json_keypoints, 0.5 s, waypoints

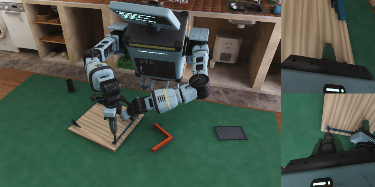R 646 -75 153, 1 -3 -100, -98 -17 0, 35. L 460 -99 29, -33 -58 -74, -86 50 0, 0. Base. Camera 1317 261 889, -76 -23 -60, -27 96 -1
{"right": {"points": [645.5, -70.9, 273.4, 673.2, -70.1, 153.4, 619.1, -79.8, 153.5]}, "left": {"points": [500.1, -29.4, 118.8, 451.5, -93.8, 29.4, 468.8, -103.9, 29.5]}, "base": [0.0, 0.0, 0.000]}

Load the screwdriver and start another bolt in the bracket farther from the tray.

{"right": {"points": [644.9, -72.3, 291.0, 667.7, -72.6, 171.0, 623.1, -80.5, 171.1]}, "left": {"points": [500.1, -29.7, 116.1, 451.4, -93.8, 26.5, 468.7, -103.9, 26.6]}}
